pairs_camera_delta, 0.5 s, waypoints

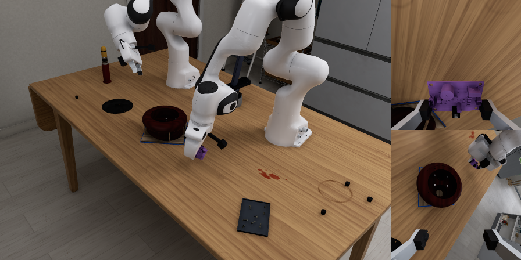R -241 -245 1499, 39 92 2, -7 5 -100, 80. L 4 74 1380, -13 78 61, -34 54 -77, 67. Camera 859, 3 -85 -53

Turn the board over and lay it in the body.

R: position x=+43 y=+33 z=-9 rotation rx=-5.5 ry=+24.4 rz=-14.6 | L: position x=-7 y=-66 z=-12 rotation rx=+17.9 ry=-2.5 rz=+22.3 grip=-10
